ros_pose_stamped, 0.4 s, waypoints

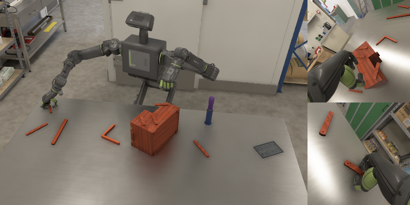R 536 -481 756, 0 0 -100, 71 -71 0, 18, tips 17 24 107, 17 70 108, 6 44 74, -10 41 66, -21 39 59. L 411 330 1077, 0 0 -100, -97 26 0, 18, tips 17 -24 106, 17 -70 108, 7 -43 74, -10 -40 66, -21 -39 59. Base. Camera 1808 842 2090, -74 -31 -60, -40 92 1
right_pose: {position: {x: 0.5363, y: -0.4805, z: 0.7562}, orientation: {x: 0.923, y: 0.384, z: -0.001, w: 0.002}}
right_gripper: {position: 0.0183}
right_thumb: {thumb_x: 0.0169, thumb_y: 0.0235, thumb_z: 0.1067}
right_index: {index_x: 0.0170, index_y: 0.0698, index_z: 0.1076}
right_middle: {middle_x: 0.0062, middle_y: 0.0438, middle_z: 0.0738}
right_ring: {ring_x: -0.0099, ring_y: 0.0406, ring_z: 0.0656}
right_little: {little_x: -0.0210, little_y: 0.0390, little_z: 0.0592}
left_pose: {position: {x: 0.4110, y: 0.3296, z: 1.0766}, orientation: {x: -0.608, y: 0.794, z: 0.000, w: 0.003}}
left_gripper: {position: 0.0182}
left_thumb: {thumb_x: 0.0172, thumb_y: -0.0236, thumb_z: 0.1060}
left_index: {index_x: 0.0171, index_y: -0.0704, index_z: 0.1078}
left_middle: {middle_x: 0.0065, middle_y: -0.0432, middle_z: 0.0744}
left_ring: {ring_x: -0.0102, ring_y: -0.0402, ring_z: 0.0660}
left_little: {little_x: -0.0214, little_y: -0.0389, little_z: 0.0592}
base: {forward: 0.0000, left: 0.0000, turn_left: 0.000}

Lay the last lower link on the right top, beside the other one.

right_pose: {position: {x: 0.5363, y: -0.4805, z: 0.7539}, orientation: {x: 0.923, y: 0.384, z: -0.001, w: 0.001}}
right_gripper: {position: 0.0156}
right_thumb: {thumb_x: 0.0169, thumb_y: 0.0275, thumb_z: 0.1067}
right_index: {index_x: 0.0170, index_y: 0.0673, index_z: 0.1083}
right_middle: {middle_x: 0.0062, middle_y: 0.0437, middle_z: 0.0737}
right_ring: {ring_x: -0.0099, ring_y: 0.0406, ring_z: 0.0652}
right_little: {little_x: -0.0212, little_y: 0.0393, little_z: 0.0590}
left_pose: {position: {x: 0.4110, y: 0.3295, z: 1.0767}, orientation: {x: -0.608, y: 0.794, z: 0.000, w: 0.003}}
left_gripper: {position: 0.0181}
left_index: {index_x: 0.0172, index_y: -0.0698, index_z: 0.1077}
left_middle: {middle_x: 0.0065, middle_y: -0.0432, middle_z: 0.0745}
left_ring: {ring_x: -0.0102, ring_y: -0.0400, ring_z: 0.0654}
left_little: {little_x: -0.0213, little_y: -0.0389, little_z: 0.0593}
base: {forward: -0.0001, left: 0.0001, turn_left: 0.000}
